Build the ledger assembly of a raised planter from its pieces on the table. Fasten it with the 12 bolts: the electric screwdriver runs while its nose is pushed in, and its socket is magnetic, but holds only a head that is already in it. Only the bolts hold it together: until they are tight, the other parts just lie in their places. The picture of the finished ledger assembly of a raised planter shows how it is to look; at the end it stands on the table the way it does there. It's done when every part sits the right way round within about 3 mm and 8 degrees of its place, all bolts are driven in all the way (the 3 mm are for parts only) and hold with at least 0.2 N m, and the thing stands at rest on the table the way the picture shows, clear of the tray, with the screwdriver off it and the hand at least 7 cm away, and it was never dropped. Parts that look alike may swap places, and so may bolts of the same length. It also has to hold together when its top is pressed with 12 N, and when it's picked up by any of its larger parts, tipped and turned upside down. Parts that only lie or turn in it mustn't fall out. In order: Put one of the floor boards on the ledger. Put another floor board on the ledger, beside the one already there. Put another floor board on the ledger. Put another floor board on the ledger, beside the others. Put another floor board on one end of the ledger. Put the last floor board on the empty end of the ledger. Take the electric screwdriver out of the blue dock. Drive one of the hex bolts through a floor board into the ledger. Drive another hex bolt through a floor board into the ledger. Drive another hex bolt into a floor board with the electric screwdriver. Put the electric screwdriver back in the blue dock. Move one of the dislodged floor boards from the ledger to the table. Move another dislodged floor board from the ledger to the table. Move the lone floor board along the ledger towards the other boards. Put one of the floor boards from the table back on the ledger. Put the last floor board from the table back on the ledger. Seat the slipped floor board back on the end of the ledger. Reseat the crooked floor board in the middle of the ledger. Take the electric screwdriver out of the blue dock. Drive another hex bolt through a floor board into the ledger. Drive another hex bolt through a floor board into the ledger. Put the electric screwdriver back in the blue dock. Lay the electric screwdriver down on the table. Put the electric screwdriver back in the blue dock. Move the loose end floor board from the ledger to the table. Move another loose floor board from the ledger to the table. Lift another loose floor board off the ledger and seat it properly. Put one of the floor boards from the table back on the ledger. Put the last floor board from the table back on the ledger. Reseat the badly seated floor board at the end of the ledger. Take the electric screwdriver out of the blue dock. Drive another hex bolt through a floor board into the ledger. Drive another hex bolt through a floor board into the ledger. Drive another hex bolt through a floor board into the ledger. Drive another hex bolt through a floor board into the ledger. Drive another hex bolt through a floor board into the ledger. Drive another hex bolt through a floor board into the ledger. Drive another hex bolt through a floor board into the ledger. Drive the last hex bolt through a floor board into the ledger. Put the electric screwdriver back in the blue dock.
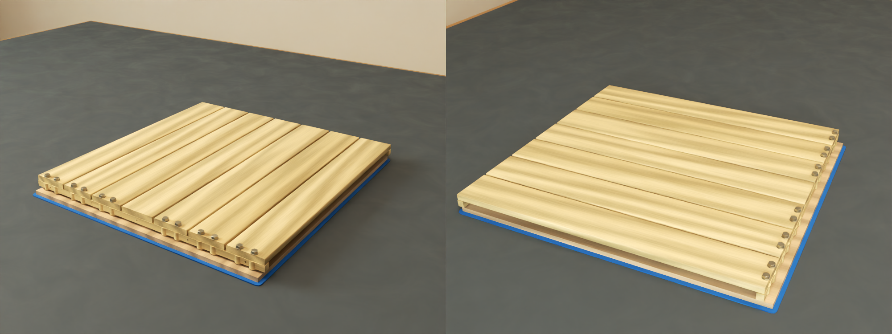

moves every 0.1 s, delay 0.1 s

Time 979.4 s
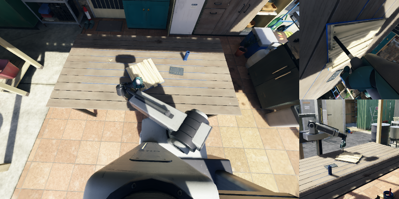C569 R493690355598518512480548586000t537566602i519532573m505529574r492526568l479528564e469654314

hold
Rl503500491
hold
hold
Rt497506496i501498498r500502486
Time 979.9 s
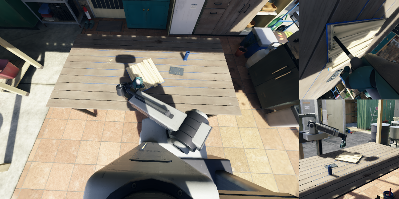C569 R493690355598518512480548586000t537566602i519532573m505529574r492526568l479528564e469654314

hold
hold
hold
hold
Rt497506497
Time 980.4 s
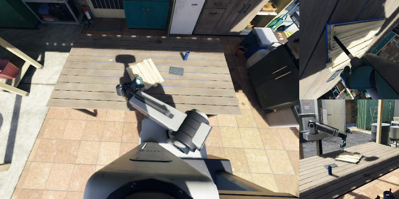C569 R493690355598518512480548586000t537566601i519531574m505529574r492526568l479528564e469654314

hold
hold
hold
Ri500499497
Rt497506497
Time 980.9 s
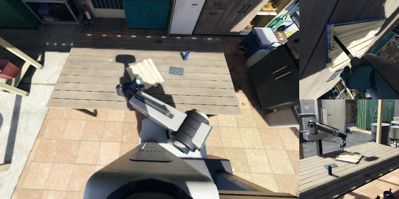C569 R493690356598518512480548586000t537565602i519531574m505529574r492526568l479528564e469654314

hold
hold
Ri500500498
Rt497506497
hold
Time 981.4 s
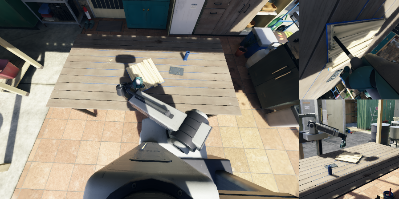C569 R493690355598518512480548586000t537565602i519532573m505529574r492526568l479528564e469654314

hold
hold
hold
Rt497506496i500499498
hold
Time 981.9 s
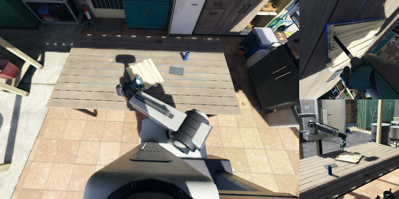C569 R493690356598518512480548586000t537565602i519532573m505529574r492526568l479528564e469654314

hold
hold
hold
Ri501499498
Rl504500491
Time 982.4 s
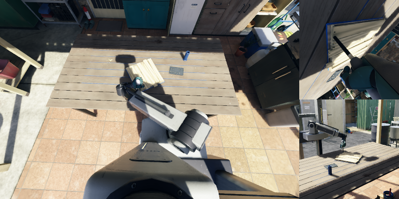C569 R493690356597518512480548586000t537566602i519532573m505529574r492526568l479528564e469654314

hold
hold
hold
hold
hold
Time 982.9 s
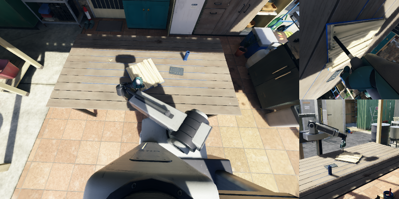C569 R493690356598518512480548586000t537566601i519532573m505529574r492526568l479528564e469654314

Rt497505497
Rr500501485
Ri500498498
Rl503500491
R501501501
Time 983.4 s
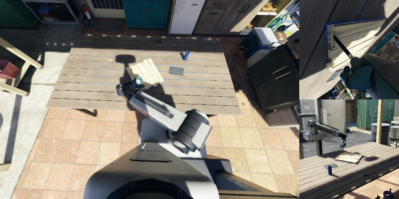C569 R493690356598518512480548586000t537565601i519531574m505529574r491526568l479528564e469654314

Ri500499498
R502503501
R502504501
R501504501
R501504501
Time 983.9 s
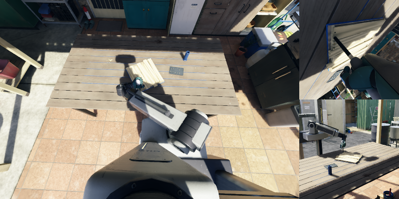C569 R489687359597519512480547586000t537565602i519531574m505529574r491526568l479528564e465652317

Rr501501485
hold
Ri501500498l504500491
Rr502502486
hold
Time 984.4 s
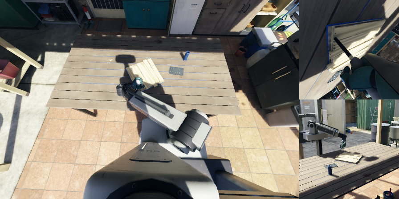C569 R489688359597520512480547586000t536565602i519531574m505529574r491526568l479528564e465652317

Rt498506497
hold
hold
hold
Rl504500492
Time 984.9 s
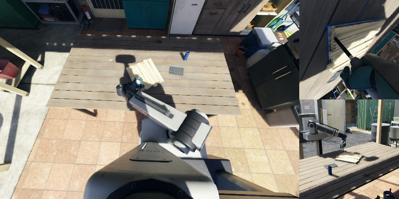C569 R489688359597520512480547586000t537565602i519532574m505529574r492526568l479528564e465652317

hold
R502500502
R502498502t497507496
R501497501i500499497
R502497501
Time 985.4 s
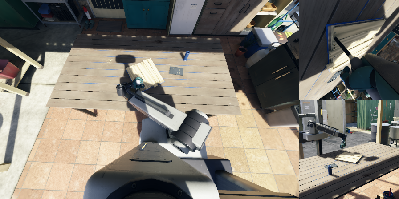C569 R489687359597520512480548586000t537565602i519532574m505529574r492526568l479528564e465651317

Rr500501486
hold
hold
Ri500499498
hold
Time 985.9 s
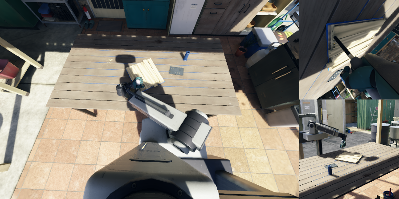C569 R494690355598518512480548586000t537566602i519532573m505529574r492526568l479528564e469654313

hold
hold
hold
Rt497506497
Rl503500492
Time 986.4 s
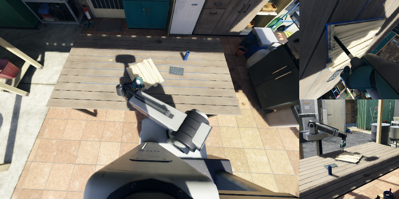C569 R494690355598518512480548586000t537566602i519532573m505529574r492526568l479528564e469654314

hold
hold
Rr500501485
Rt497506496
hold
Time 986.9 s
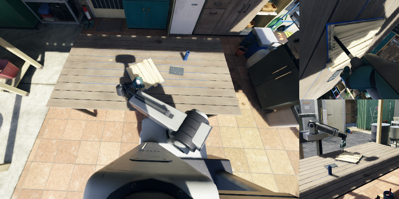C569 R494690355598518512480548586000t537565602i519532573m505529574r492526568l479528564e469654314

hold
hold
Rt498505497
hold
hold
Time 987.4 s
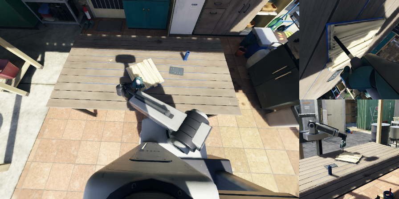C569 R494690355598519512480548586000t537566601i519532573m505529574r491526568l479528564e469654314

hold
hold
Rr501501485
hold
Rt497504498
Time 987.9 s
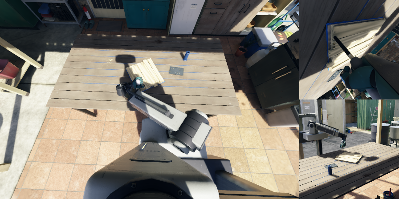C569 R494690355598518512480548586000t537566601i519532573m505529574r492526568l479528564e469654314

hold
Ri501498498
hold
hold
hold
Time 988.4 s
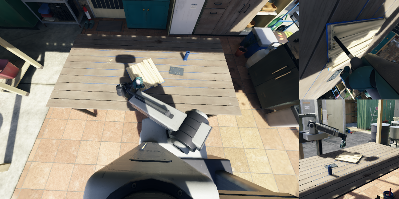C569 R494690355598518512480547586000t537565602i519531574m505529574r492526568l479528564e469654313

Ri500499498
hold
hold
hold
Ri500500498
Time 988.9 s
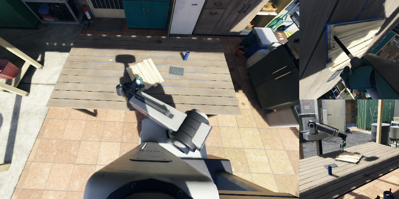C569 R494690355598518512481547586000t537565602i519531574m505529574r492526568l479528564e469654314

hold
hold
hold
hold
hold
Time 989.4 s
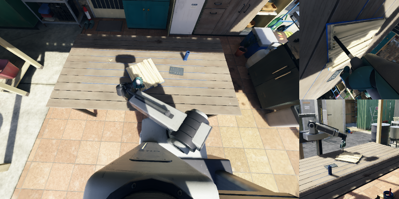C569 R494690355598518512480547586000t537565602i519532573m505529574r492526568l479528564e469654314

hold
hold
hold
hold
hold
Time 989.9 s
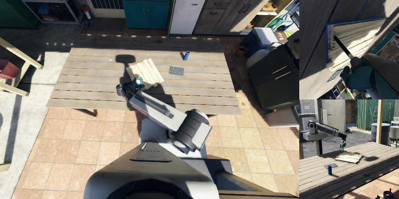C569 R494690355598518512481547586000t537565602i519532573m505529574r492526568l479528564e469654314

hold
R501501501
R501502501t497505498
R501503502
R501504501
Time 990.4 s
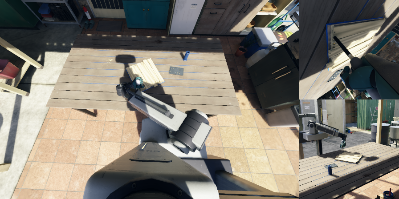C569 R493690355597519512480547586000t537565602i519532573m505529574r492526568l479528564e469655314

R500505501i501499498
R500505501t497506497
Rr501502485l504500492
Rt497506496
hold
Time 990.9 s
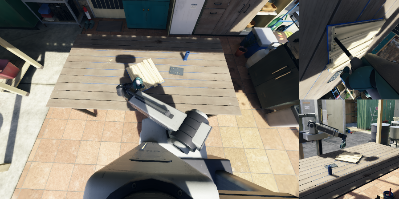C569 R489688359597519512480547586000t537565603i519531574m505529574r491526568l479528564e465652317

hold
hold
hold
Rt497506497
hold
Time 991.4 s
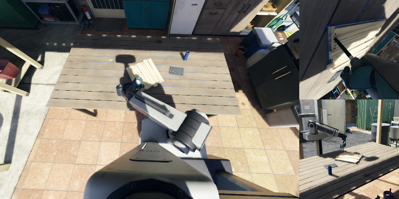C569 R489688359597520512480547586000t536565602i519531574m505529574r491526568l479528564e465652317

R501502501i500499498r502502485
hold
hold
R501500501t497506496
R501498501l504500493
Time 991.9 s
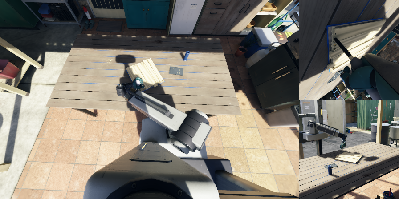C569 R489688358597520511480548586000t536565602i519531574m505529574r492526568l479528564e465652317

R501496501
R501496502
hold
hold
Rr501501485
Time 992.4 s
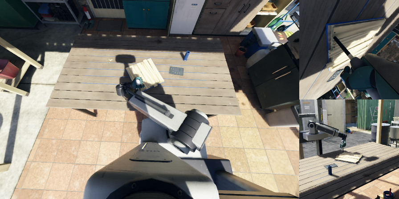C569 R493690355598518512481548586000t536566601i519531574m505529574r492526568l479528564e469654314

hold
Rt498505497
Rr500501485
hold
Ri501499497
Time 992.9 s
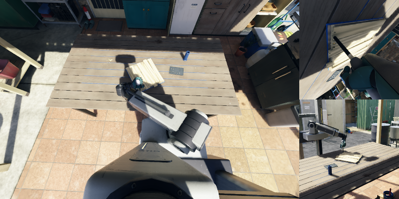C569 R493690355598518512481548586000t537566601i519531574m505529574r492526568l480528564e469655314

hold
hold
hold
hold
hold
